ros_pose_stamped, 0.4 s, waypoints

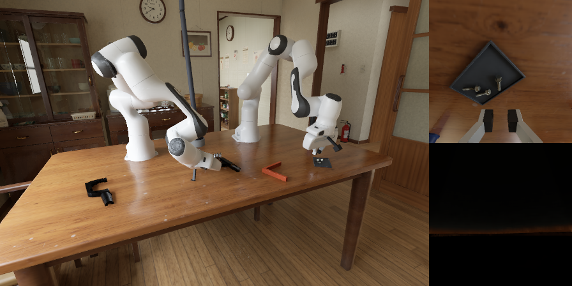R 399 -98 781, -53 58 -61, -74 -67 1, 17. L 574 442 822, -18 -1 -98, 7 -100 0, 19. Camera 1354 -440 1218, -88 37 -30, 39 92 -3
right_pose: {position: {x: 0.3991, y: -0.0983, z: 0.7806}, orientation: {x: -0.820, y: 0.366, z: 0.404, w: 0.174}}
right_gripper: {position: 0.0169}
left_pose: {position: {x: 0.5736, y: 0.4424, z: 0.8221}, orientation: {x: 0.995, y: 0.034, z: -0.089, w: 0.001}}
left_gripper: {position: 0.0186}

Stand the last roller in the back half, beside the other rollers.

right_pose: {position: {x: 0.3996, y: -0.0980, z: 0.7800}, orientation: {x: -0.826, y: 0.368, z: 0.391, w: 0.172}}
right_gripper: {position: 0.0263}
